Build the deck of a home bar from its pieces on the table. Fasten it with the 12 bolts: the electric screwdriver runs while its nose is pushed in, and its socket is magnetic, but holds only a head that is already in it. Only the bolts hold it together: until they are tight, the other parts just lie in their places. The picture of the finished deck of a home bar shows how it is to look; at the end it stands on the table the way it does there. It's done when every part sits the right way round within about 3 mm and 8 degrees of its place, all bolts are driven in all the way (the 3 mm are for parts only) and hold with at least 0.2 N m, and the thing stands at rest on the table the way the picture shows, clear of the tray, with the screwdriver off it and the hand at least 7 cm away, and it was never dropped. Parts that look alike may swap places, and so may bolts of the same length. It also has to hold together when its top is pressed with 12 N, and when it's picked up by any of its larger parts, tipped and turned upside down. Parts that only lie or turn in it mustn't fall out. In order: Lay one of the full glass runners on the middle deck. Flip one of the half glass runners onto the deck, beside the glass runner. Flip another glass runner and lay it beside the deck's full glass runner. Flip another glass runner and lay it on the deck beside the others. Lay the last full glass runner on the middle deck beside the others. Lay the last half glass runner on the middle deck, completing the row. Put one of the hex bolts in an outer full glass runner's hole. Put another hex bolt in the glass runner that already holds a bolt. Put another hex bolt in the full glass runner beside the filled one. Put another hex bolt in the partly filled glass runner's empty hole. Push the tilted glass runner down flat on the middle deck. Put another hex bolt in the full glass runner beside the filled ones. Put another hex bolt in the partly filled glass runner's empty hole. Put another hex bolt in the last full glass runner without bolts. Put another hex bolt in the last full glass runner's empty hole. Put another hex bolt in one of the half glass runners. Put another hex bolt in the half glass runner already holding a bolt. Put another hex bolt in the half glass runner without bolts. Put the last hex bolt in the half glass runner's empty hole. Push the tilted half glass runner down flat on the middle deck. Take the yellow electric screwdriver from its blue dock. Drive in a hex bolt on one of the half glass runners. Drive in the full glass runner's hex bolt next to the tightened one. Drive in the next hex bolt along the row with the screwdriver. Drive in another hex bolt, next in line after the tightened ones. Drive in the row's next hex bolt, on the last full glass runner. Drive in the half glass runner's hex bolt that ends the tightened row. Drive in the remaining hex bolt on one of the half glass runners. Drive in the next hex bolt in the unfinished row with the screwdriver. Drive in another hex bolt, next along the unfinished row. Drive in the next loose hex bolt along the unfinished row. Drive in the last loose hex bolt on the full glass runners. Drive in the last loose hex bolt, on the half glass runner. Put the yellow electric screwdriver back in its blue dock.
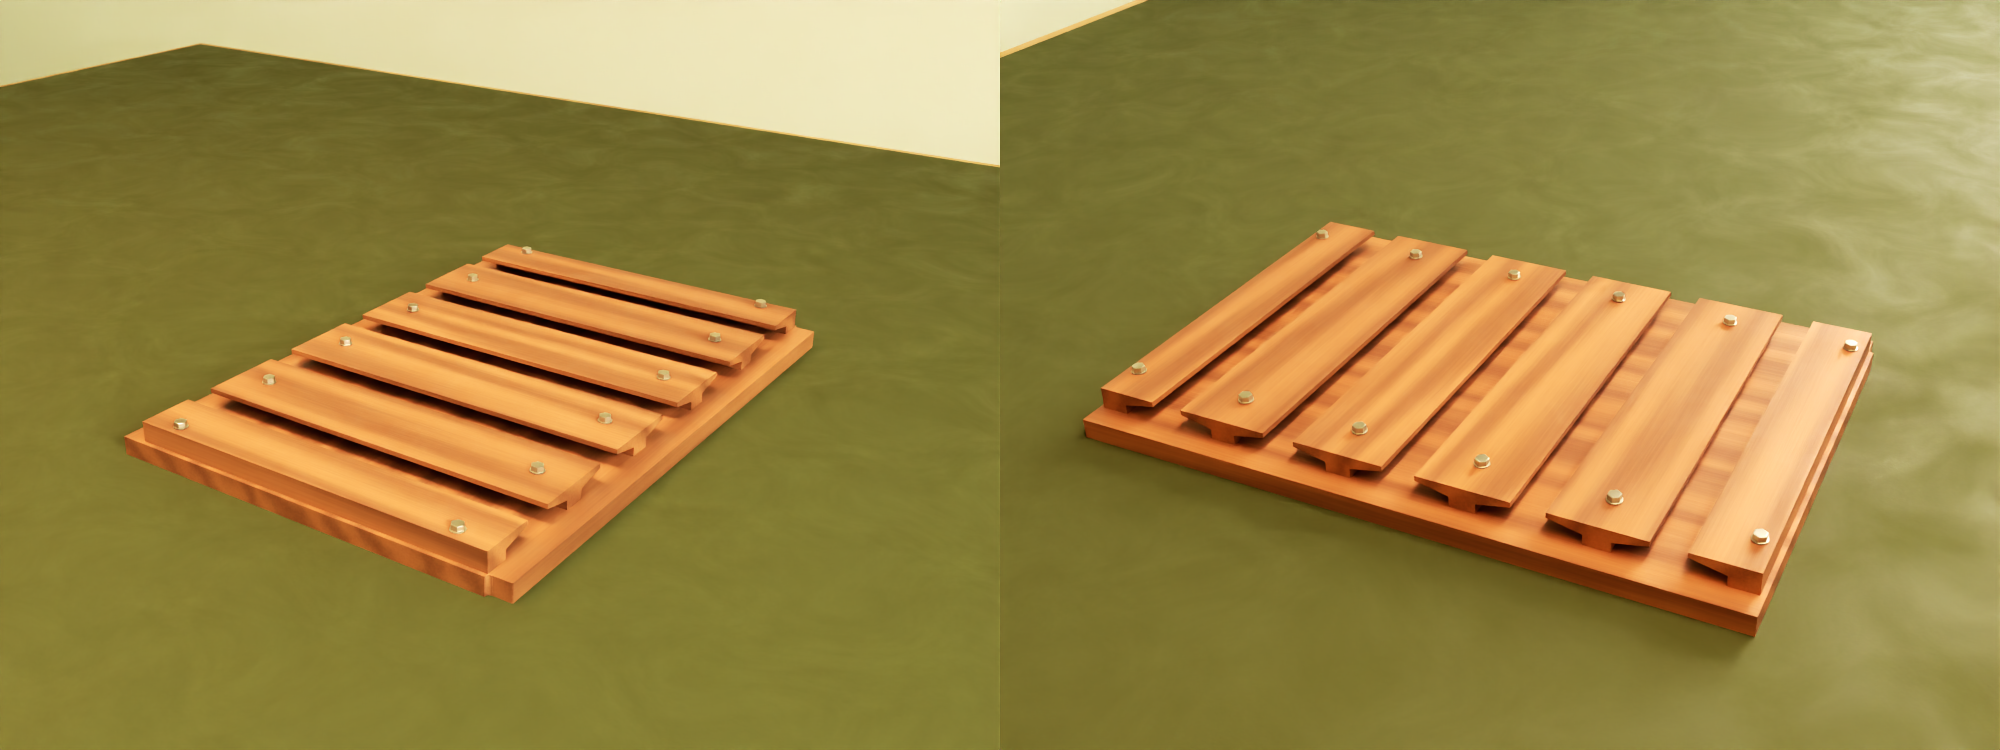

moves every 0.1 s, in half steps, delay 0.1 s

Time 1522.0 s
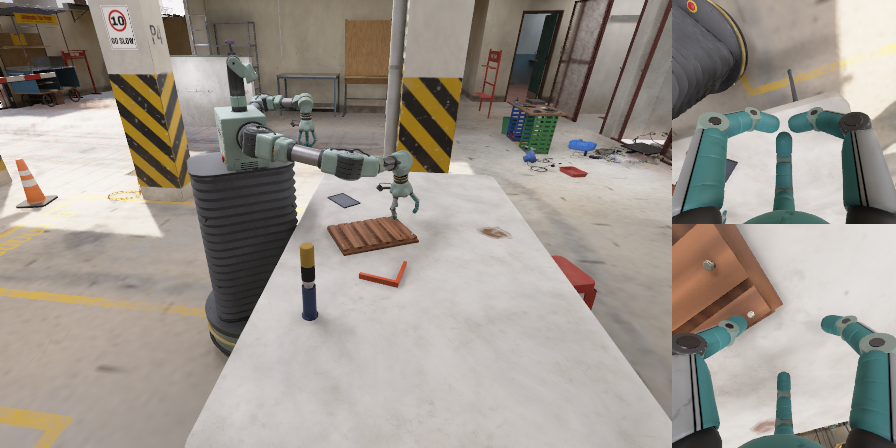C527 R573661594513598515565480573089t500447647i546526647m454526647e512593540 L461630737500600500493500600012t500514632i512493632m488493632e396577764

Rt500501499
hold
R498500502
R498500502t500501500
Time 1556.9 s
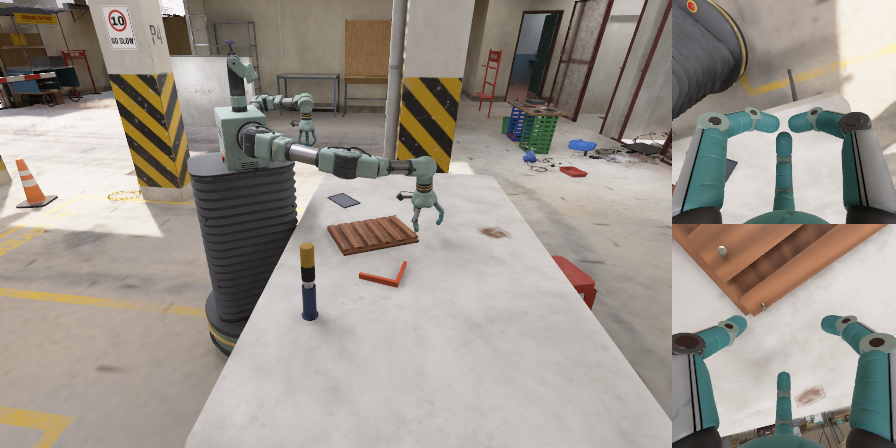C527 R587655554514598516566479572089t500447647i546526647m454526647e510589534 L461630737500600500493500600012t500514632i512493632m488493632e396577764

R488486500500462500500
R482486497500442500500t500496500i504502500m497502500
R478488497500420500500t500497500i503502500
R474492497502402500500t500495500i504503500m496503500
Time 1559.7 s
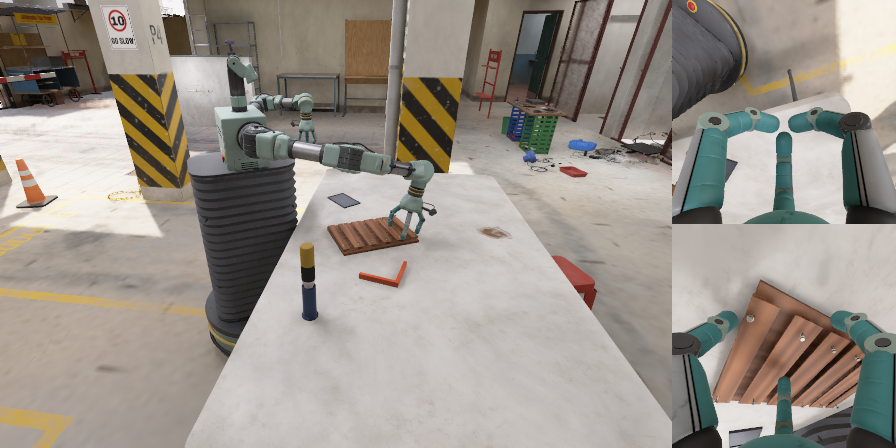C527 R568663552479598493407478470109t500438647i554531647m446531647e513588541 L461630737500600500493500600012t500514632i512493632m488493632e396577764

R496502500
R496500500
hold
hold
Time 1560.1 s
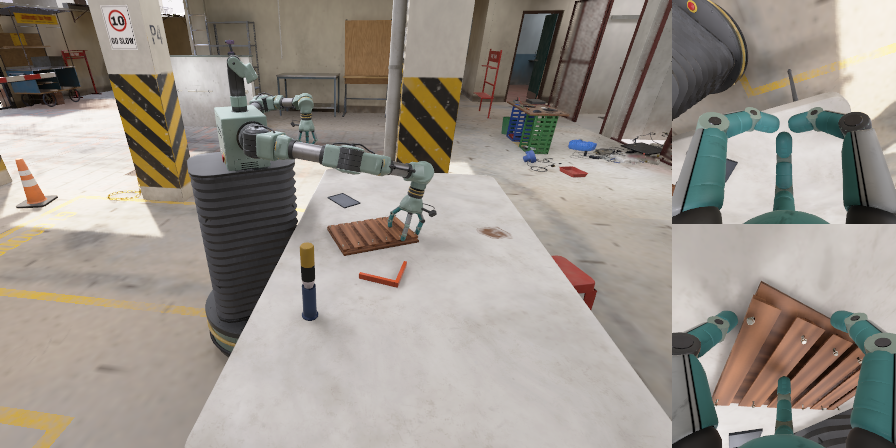C527 R568664552479598493407478470109t500438647i554531647m446531647e513588541 L461630737500600500493500600012t500514632i512493632m488493632e396577764

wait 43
R494496500
R492496498
R490496498
R490496496
R490496498
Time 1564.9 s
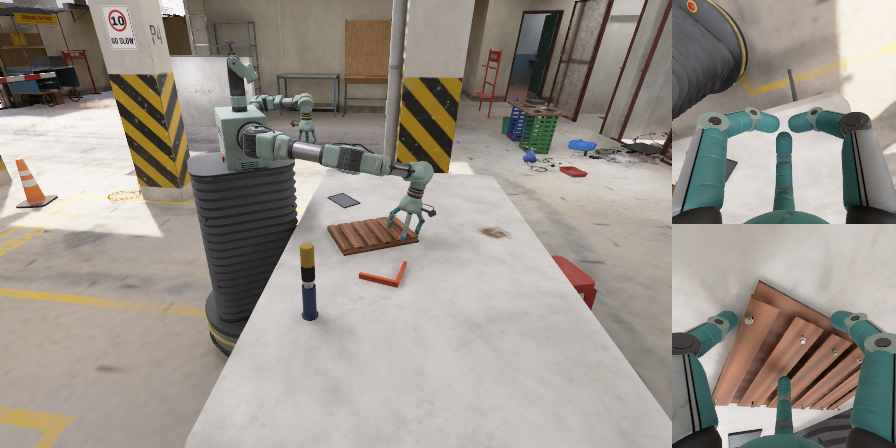C527 R567664552479598493407478470109t500438647i554531647m446531647e513588540 L461630737500600500493500600012t500514632i512493632m488493632e396577764

R492496496
R492498498
R492498498
hold
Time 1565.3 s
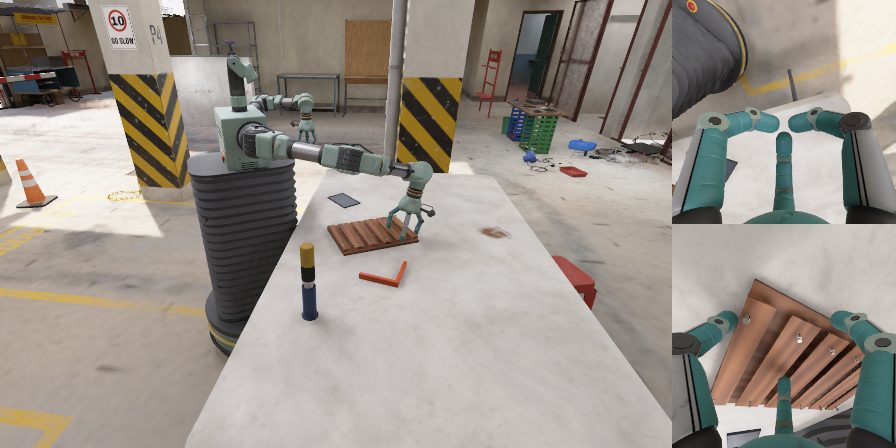C527 R566664552479598493407478470109t500437647i554531647m446531647e512588539 L461630737500600500493500600012t500514632i512493632m488493632e396577764

R494498498
R494498498
hold
hold
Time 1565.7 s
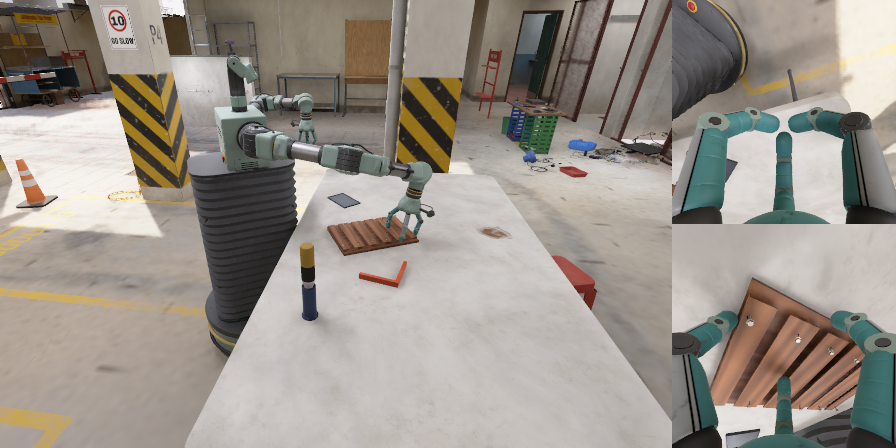C527 R566664551479598493407478470109t500437647i554531647m446531647e512588538 L461630737500600500493500600012t500514632i512493632m488493632e396577764

hold
hold
hold
hold
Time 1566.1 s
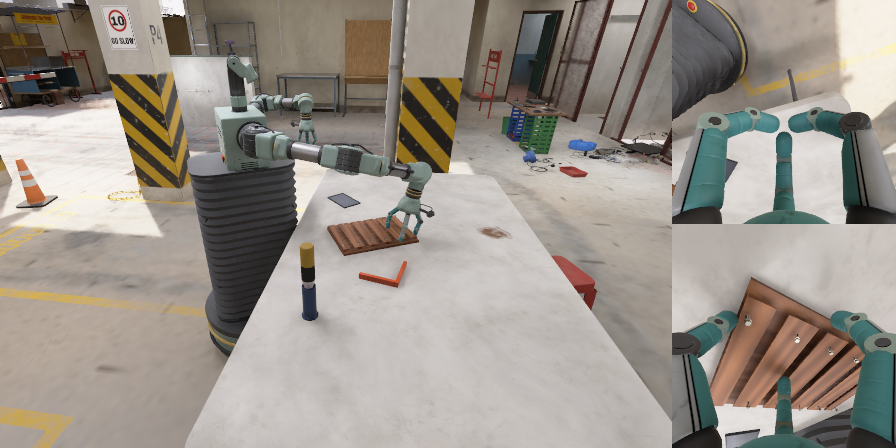C527 R566664551479598493407478470109t500437647i554531647m446531647e512588538 L461630737500600500493500600012t500514632i512493632m488493632e396577764

hold
hold
hold
hold
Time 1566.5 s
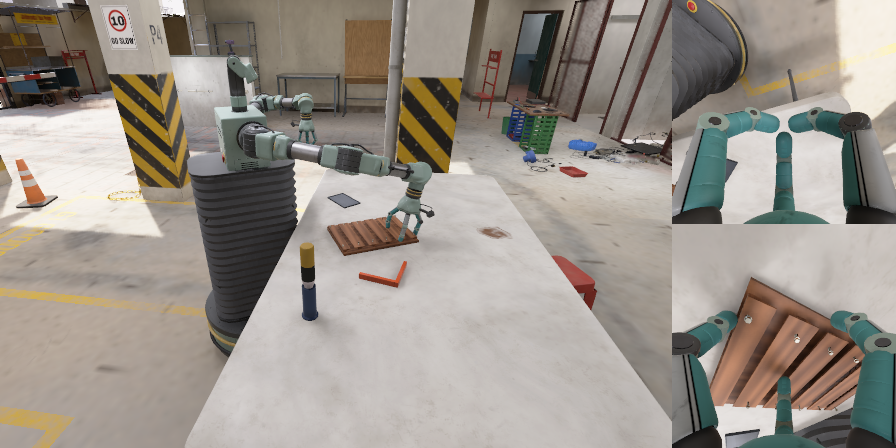C527 R566664551479598493407478470109t500437647i554531647m446531647e512588538 L461630737500600500493500600012t500514632i512493632m488493632e396577764

hold
hold
hold
hold
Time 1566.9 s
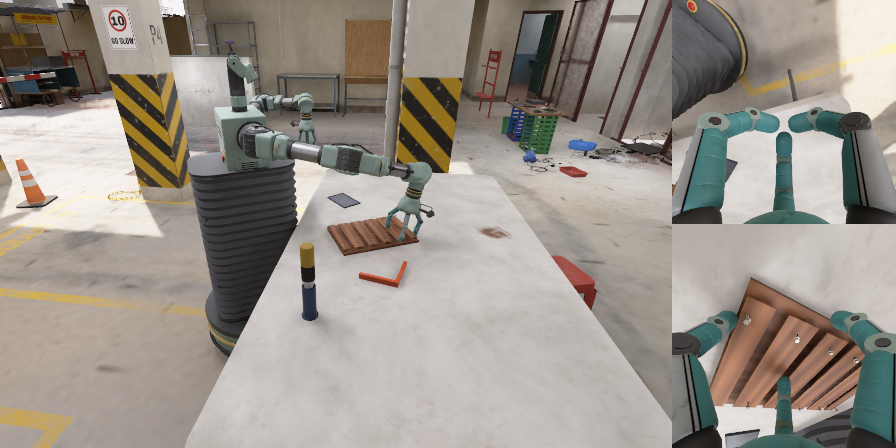C527 R566664551479598493407478470109t500437647i554531647m446531647e512588538 L461630737500600500493500600012t500514632i512493632m488493632e396577764

hold
hold
hold
hold
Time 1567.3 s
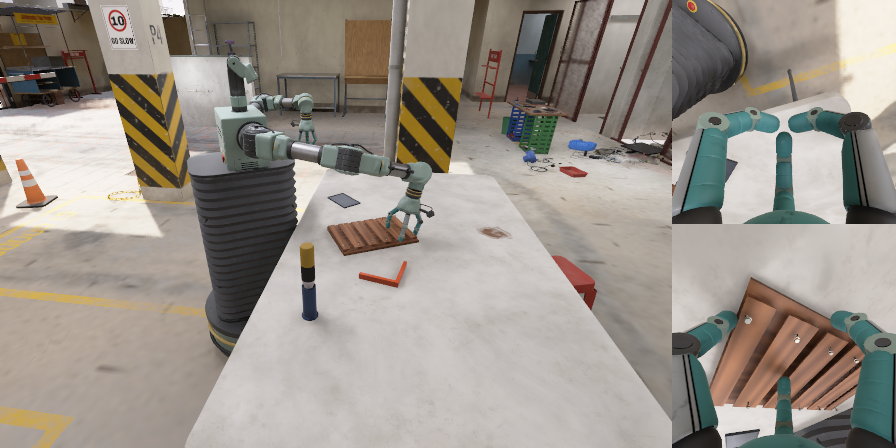C527 R566664551479598493407478470109t500437647i554531647m446531647e512588538 L461630737500600500493500600012t500514632i512493632m488493632e396577764

hold
hold
hold
hold
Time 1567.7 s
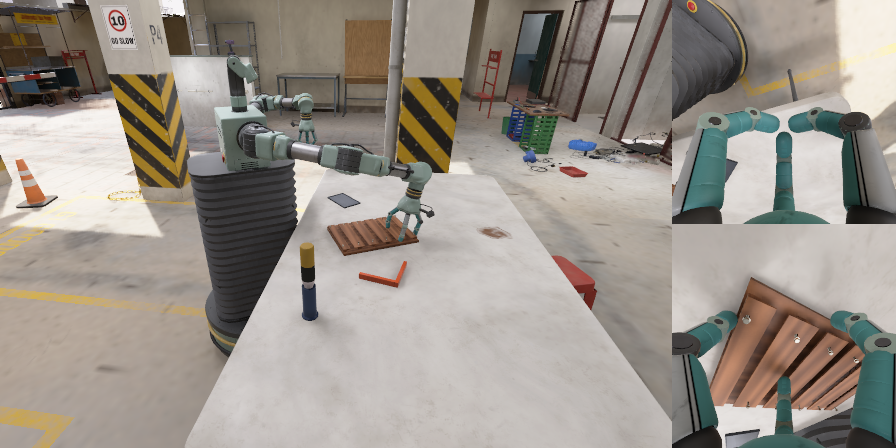C527 R566664551479598493407478470109t500437647i554531647m446531647e512588538 L461630737500600500493500600012t500514632i512493632m488493632e396577764

hold
hold
hold
hold
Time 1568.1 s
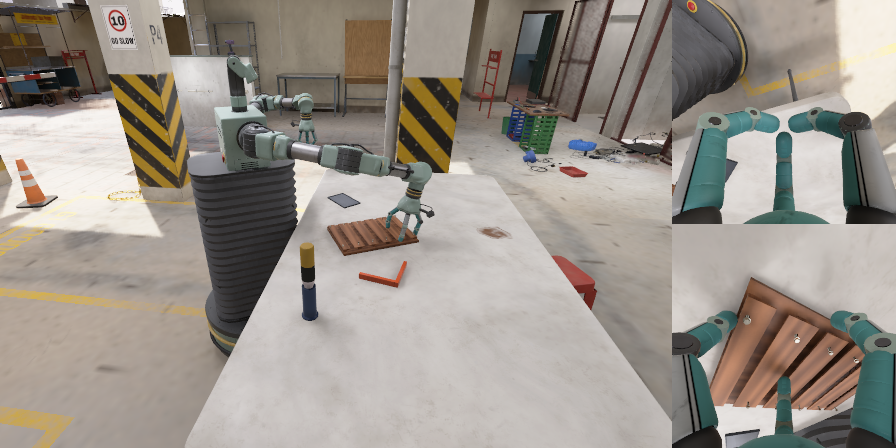C527 R566664551479598493407478470109t500437647i554531647m446531647e512588538 L461630737500600500493500600012t500514632i512493632m488493632e396577764

hold
hold
hold
hold
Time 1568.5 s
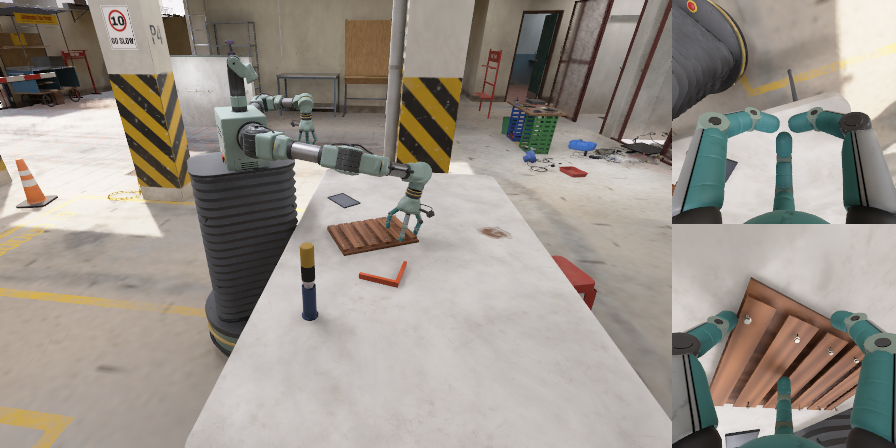C527 R566664551479598493407478470109t500437647i554531647m446531647e512588538 L461630737500600500493500600012t500514632i512493632m488493632e396577764

hold
hold
hold
hold
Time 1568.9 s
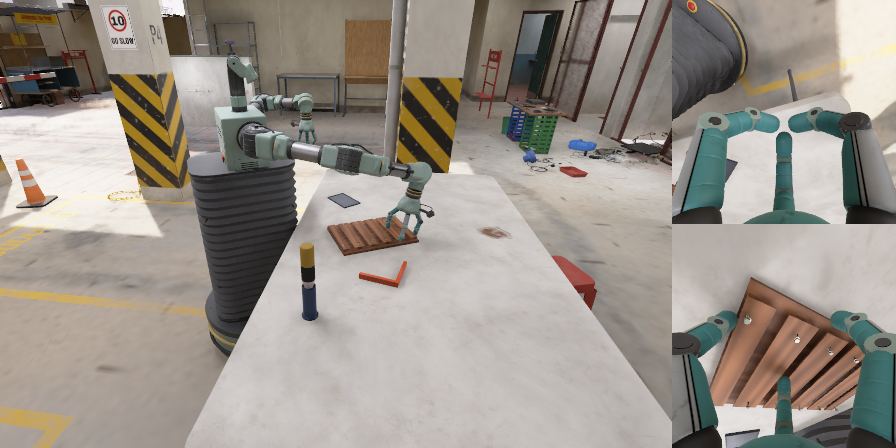C527 R566664551479598493407478470109t500437647i554531647m446531647e512588538 L461630737500600500493500600012t500514632i512493632m488493632e396577764

hold
hold
hold
hold
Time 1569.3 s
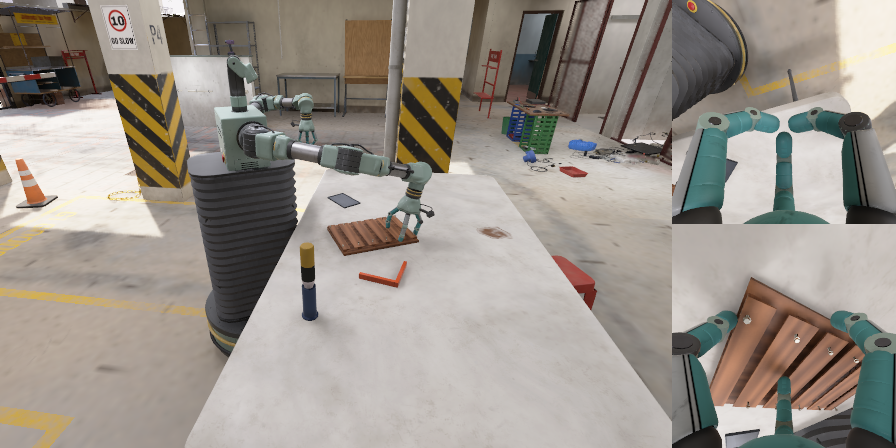C527 R566664551479598493407478470109t500437647i554531647m446531647e512588538 L461630737500600500493500600012t500514632i512493632m488493632e396577764

hold
hold
hold
hold
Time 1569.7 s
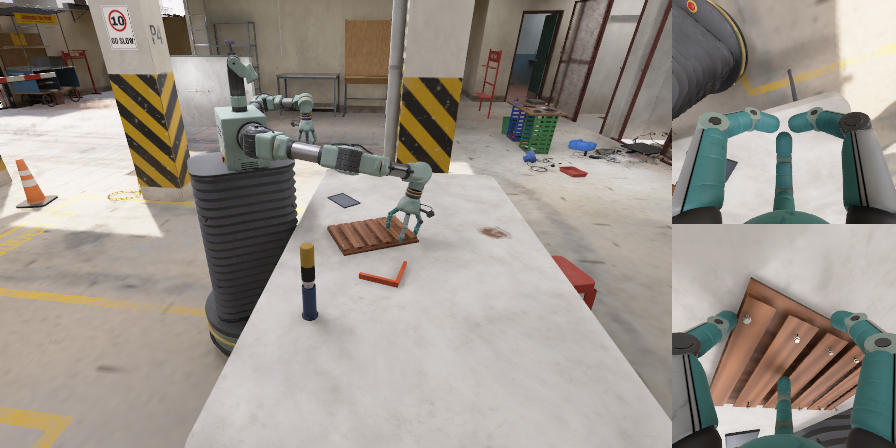C527 R566664551479598493407478470109t500437647i554531647m446531647e512588538 L461630737500600500493500600012t500514632i512493632m488493632e396577764

hold
hold
hold
hold
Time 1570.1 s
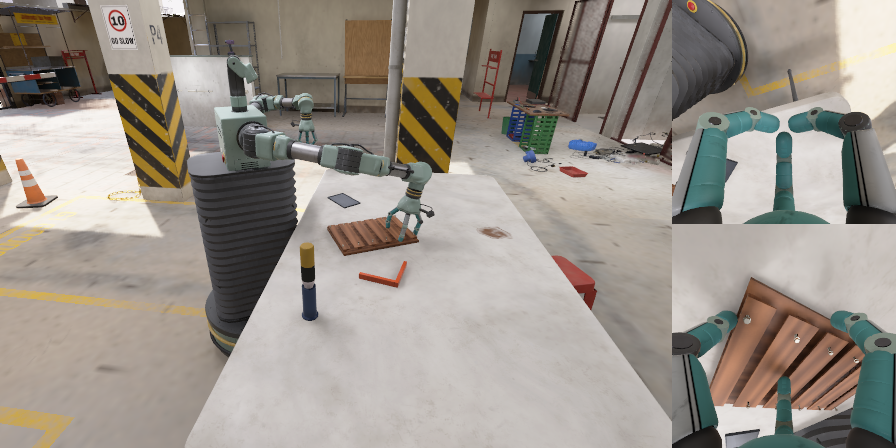C527 R566664551479598493407478470109t500437647i554531647m446531647e512588538 L461630737500600500493500600012t500514632i512493632m488493632e396577764

hold
hold
R498496502
R502496502
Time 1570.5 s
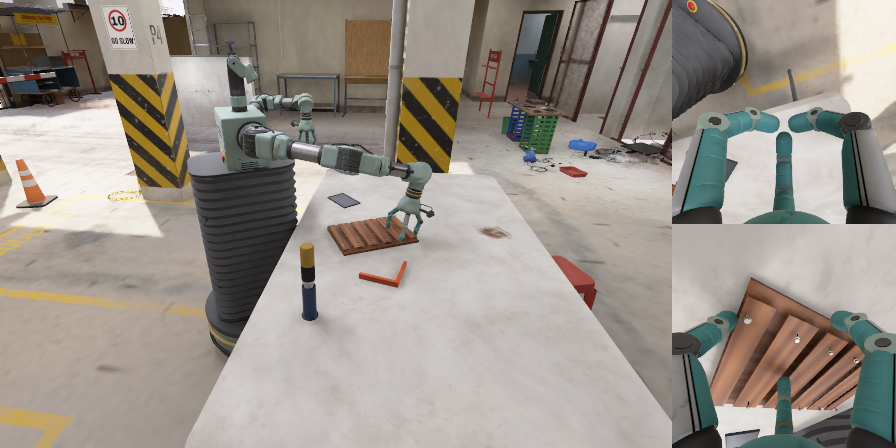C527 R566664551479598493407478470109t500437647i554531647m446531647e512588538 L461630737500600500493500600012t500514632i512493632m488493632e396577764

R504496502
R504492502
R504490502
R504482502
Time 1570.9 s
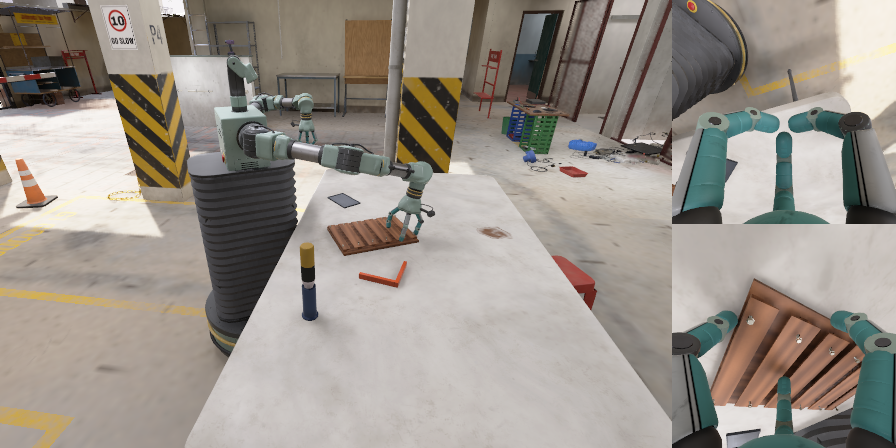C527 R567664551479598493407478470109t500437647i554531647m446531647e512588539 L461630737500600500493500600012t500514632i512493632m488493632e396577764

R504476502
R504464502
R500454500500498500500t500501500i499499500
R494442500502498498500
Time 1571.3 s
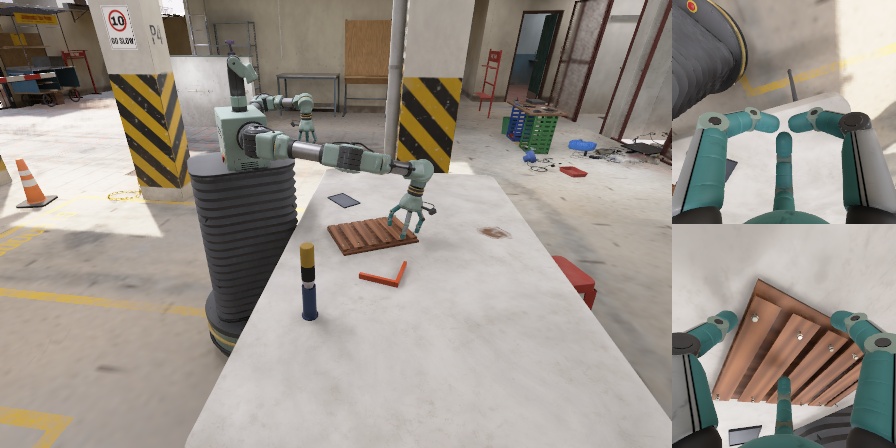C527 R568661552479598493407478470109t500437647i554531647m446531647e513586540 L461630737500600500493500600012t500514632i512493632m488493632e396577764

R484436499502500496500t500502500
R472430503505500486500i498499500m501499500
R456426508507500476500t500512500i485492500m515491500
R446428512509500470500t500522499i473484498m528484498
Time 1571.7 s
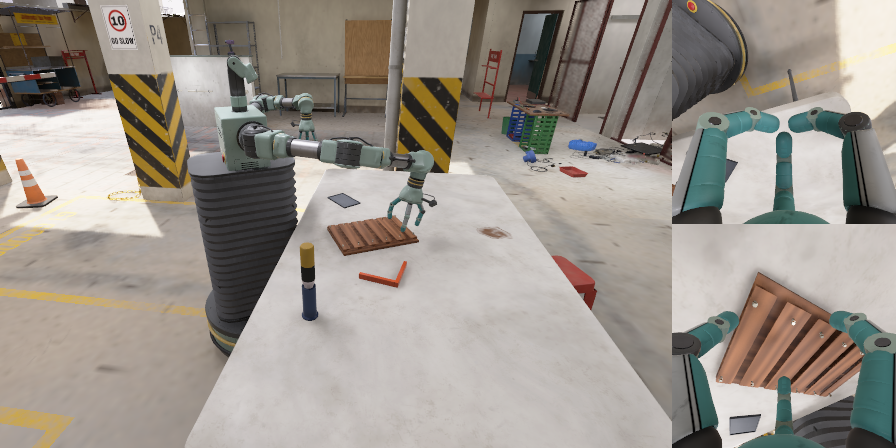C527 R567653552481598494407480469107t500439647i553531647m446531647e511581535 L461630737500600500493500600012t500514632i512493632m488493632e396577764

R446436512511500470500t500534494i459476489m541476489
R455450512509500476500t500494500i508504500m492504500
R472468509
R486482505504500492500
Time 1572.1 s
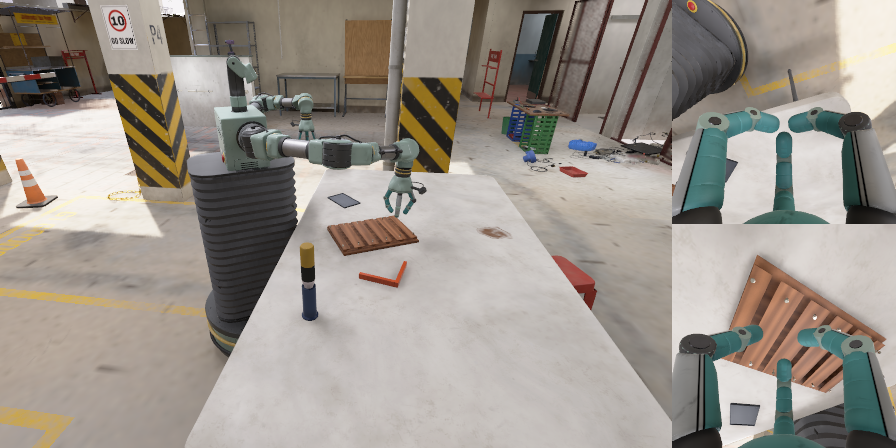C527 R559643554496600499405496469043t500465644i523513643m477513643e501576519 L461630737500600500493500600012t500514632i512493632m488493632e396577764

hold
hold
hold
hold
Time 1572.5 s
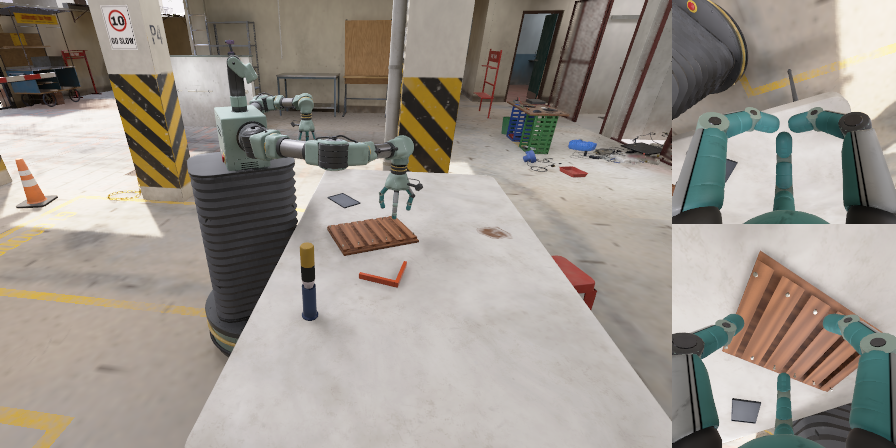C527 R558641554500600500405500469095t500444647i548527647m452528647e499576516 L461630737500600500493500600012t500514632i512493632m488493632e396577764

hold
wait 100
Lt500502502i502499502m498499502
Lt500515511i513493511m487492511
Lt500536516i534481517m466480517
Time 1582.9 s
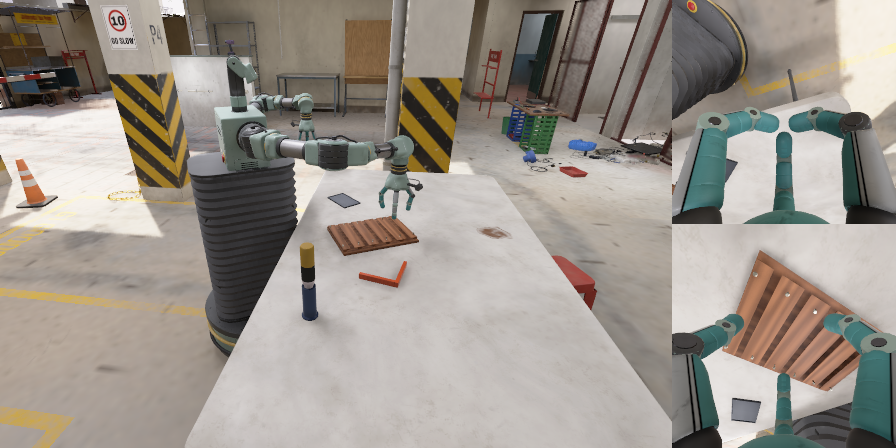C527 R558641554499600500405500469095t500444647i548528647m451528647e499576516 L461630737500600500493500600015t500515634i513492634m487492634e396577764

Lt500555513i550471513m451471513
Lt500548504i546474503m455474503
Lt500533498i529483497m472484497
hold
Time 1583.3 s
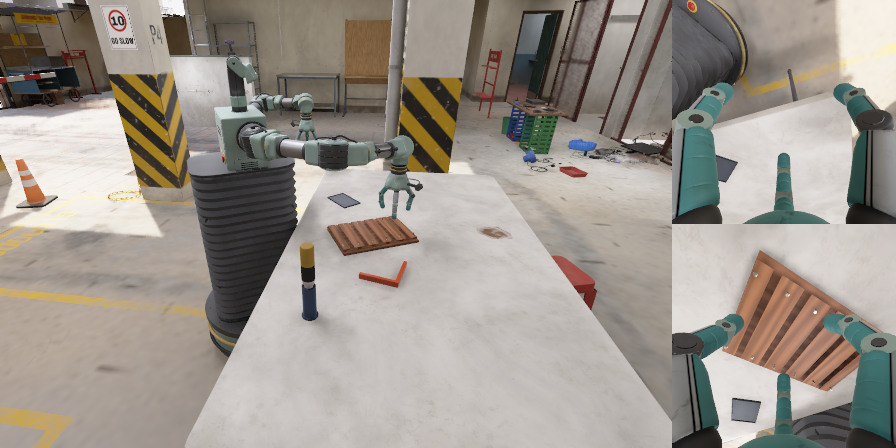C527 R558641554499600500405500469095t500444647i548528647m451528647e499576516 L461630737500600500493500600130t500572649i564463649m437463649e396577764

Lt500506498
Lm498499499
hold
hold
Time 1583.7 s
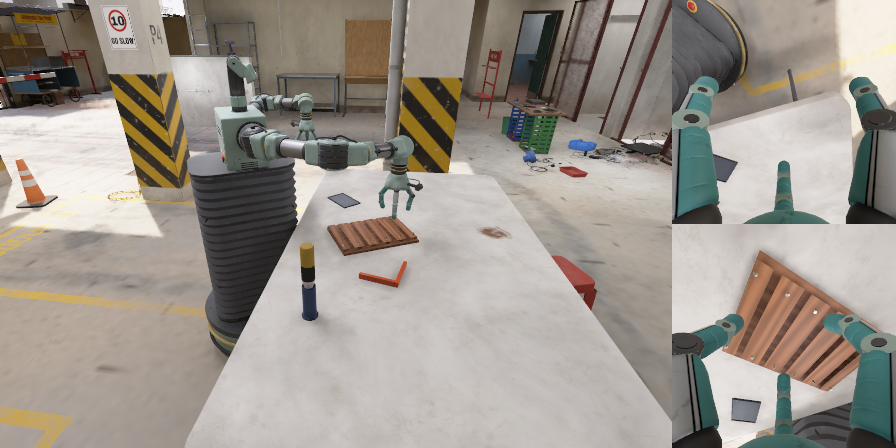C527 R558641554499600500405500469095t500444647i548528647m451528647e499576516 L461630737500600500493500600142t500582647i571459647m429459647e396577764

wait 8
R498496500
R498486500
R498470500
R498442500
R498416498
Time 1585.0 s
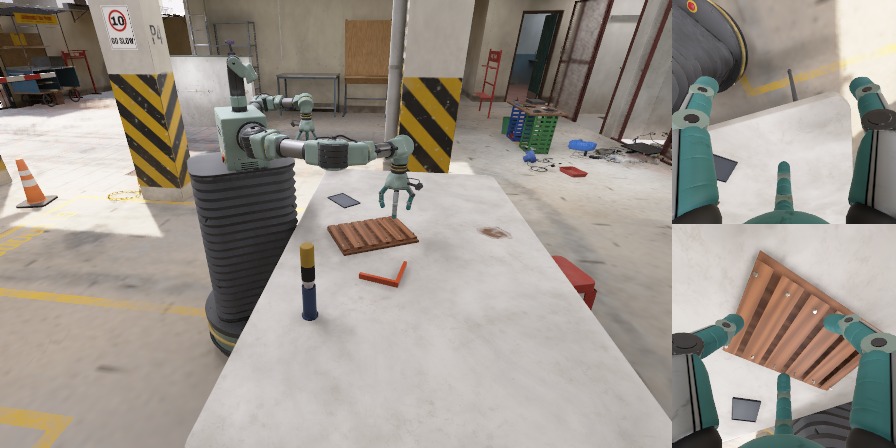C527 R558639554499600500405500469095t500444647i548528647m451528647e499575516 L461630737500600500493500600142t500582647i571459647m429459647e396577764

R500390500
R500370500
R500358500
R498356500
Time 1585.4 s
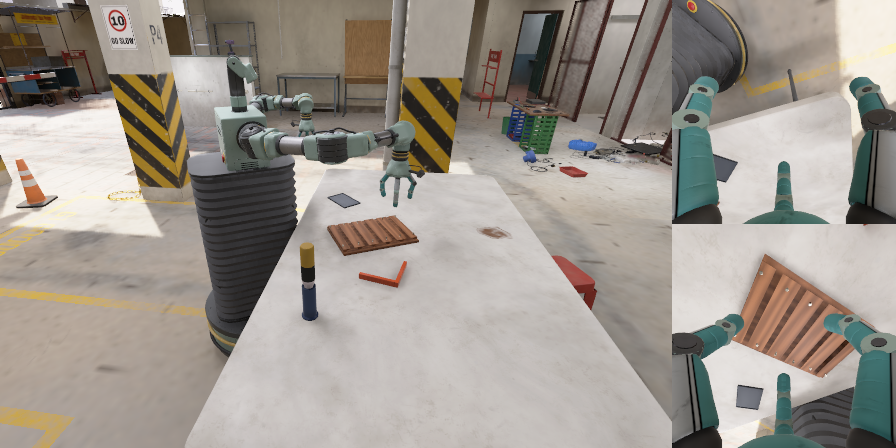C527 R558626554500600501405500469095t500444647i548528647m451528647e498570516 L461630737500600500493500600142t500582647i571459647m429459647e396577764

R498362498
R498376500
R498402500
R496426500
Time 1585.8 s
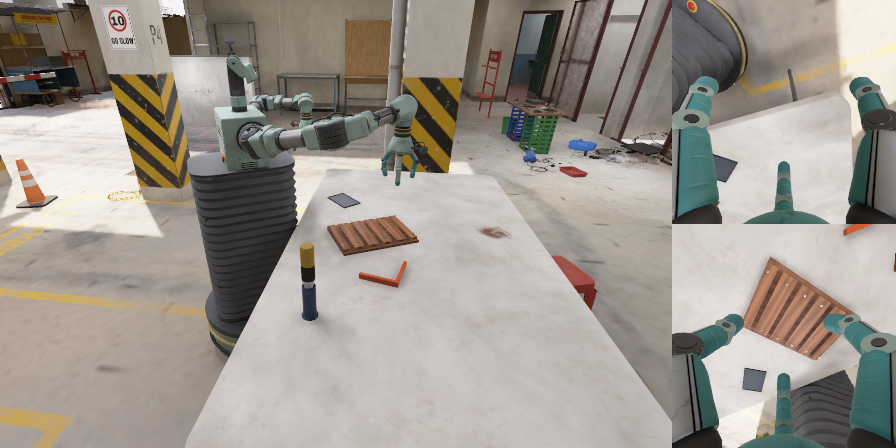C527 R559606554500600501405500469096t500444647i548528647m451528647e498559519 L461630737500600500493500600142t500582647i571459647m429459647e396577764

R496456500
R496476500
hold
hold
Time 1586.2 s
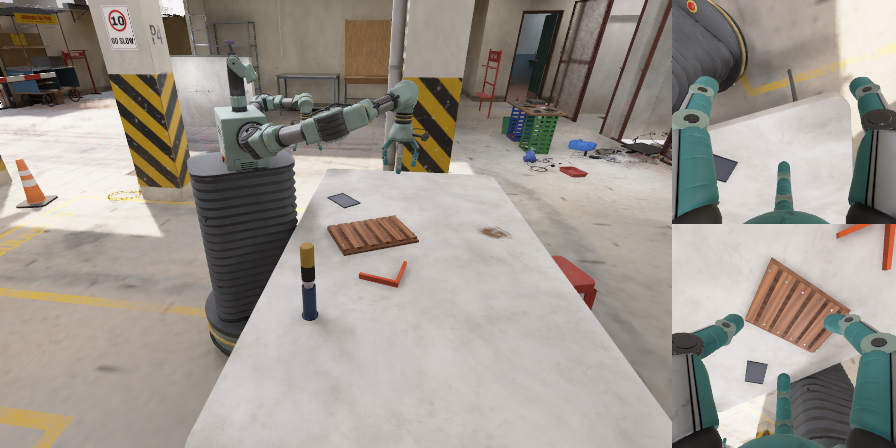C527 R558597554500600501405500469096t500444647i548528647m451528647e498554521 L461630737500600500493500600142t500582647i571459647m429459647e396577764

hold
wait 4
B499498496
B498493486
B496486471
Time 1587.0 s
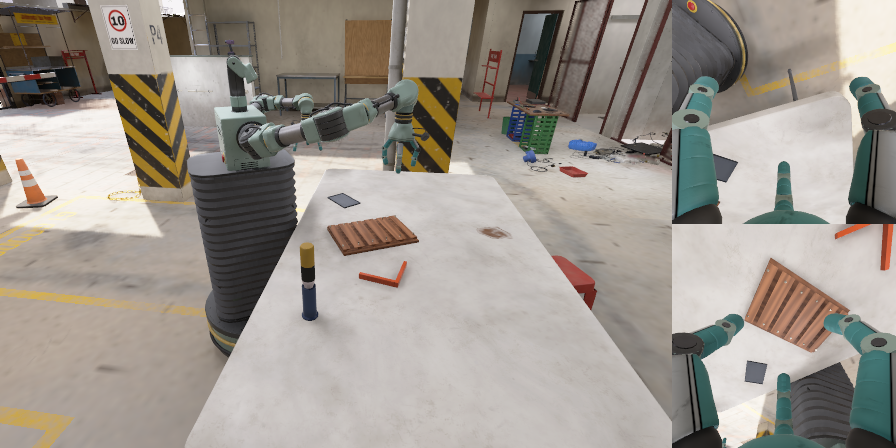C527 R558596553499600500405500469096t500444647i548528647m451528647e498554521 L462630736500600499493501600142t500582647i571459647m429459647e396577763

B494479456
B491473443
R498500490 B489469433
B487466426
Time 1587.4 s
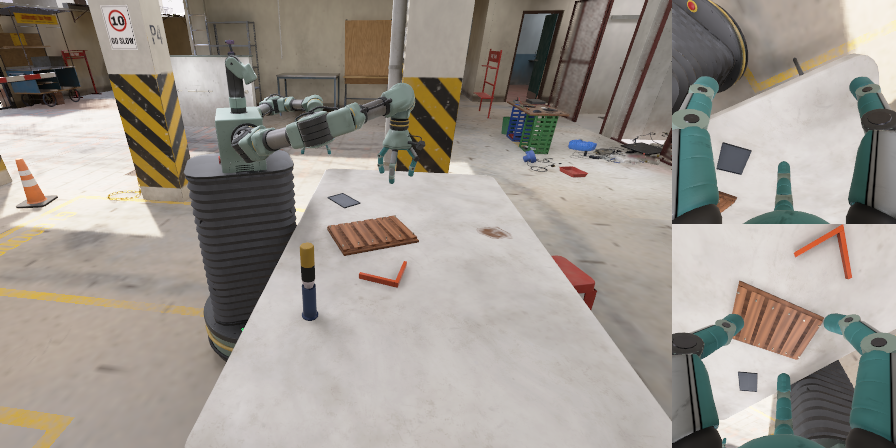C527 R549597523499600500402499482096t500444647i548528647m451528647e487554502 L477630717500600499506501600142t500582647i571459647m429459647e413577755

R496494500500500500500 B487464422
B487463421
B487465424
R498498502 B488468431
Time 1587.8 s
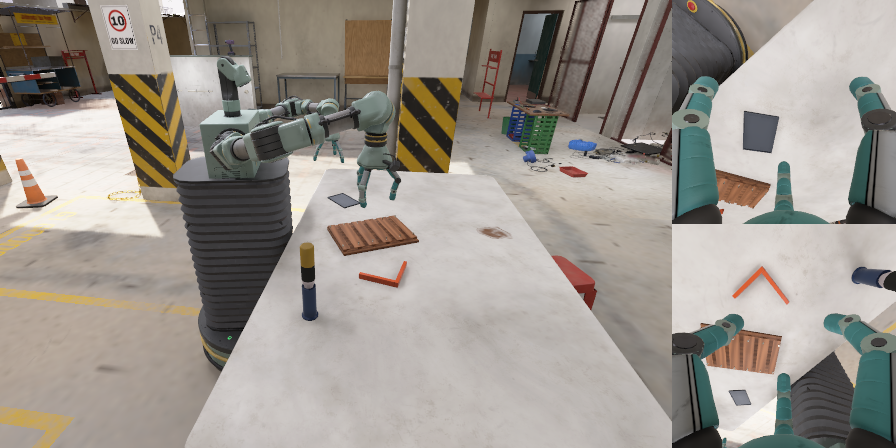C527 R524596477500600501400500504096t500444647i548528647m451528647e460554471 L496630682500600500528500596142t500582647i571459647m429459647e441577733

B490472440
B493477451
B495484465
B497491480
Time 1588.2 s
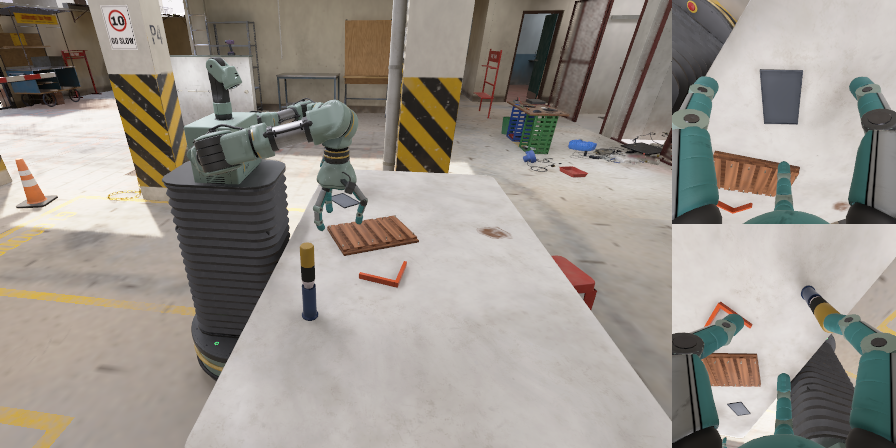C527 R500596446500600501402500520096t500444647i548528647m451528647e434554450 L505630653500600500543500590142t500582647i571459647m429459647e461577711

B499495490
B502493486
B504487473
B505479457
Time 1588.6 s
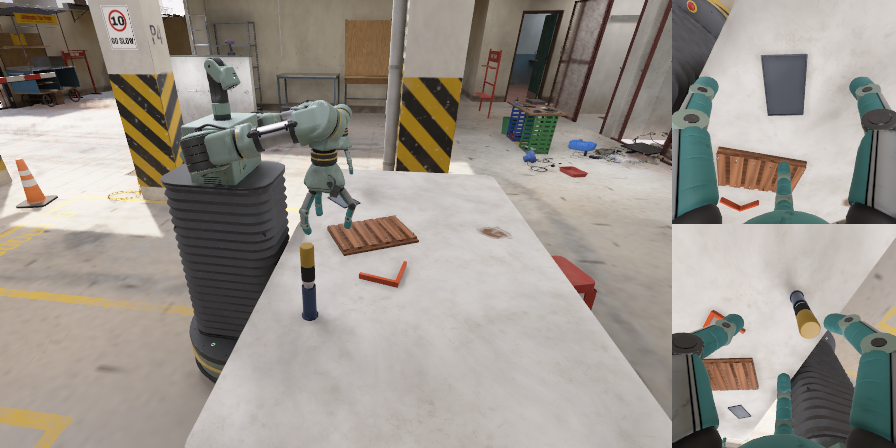C527 R494595441500600500403500524096t500444647i548528647m451528647e427554445 L508630647500600499547501588142t500582647i571459647m429459647e466577705

B506472444
B507466433
B507462426
B507461422
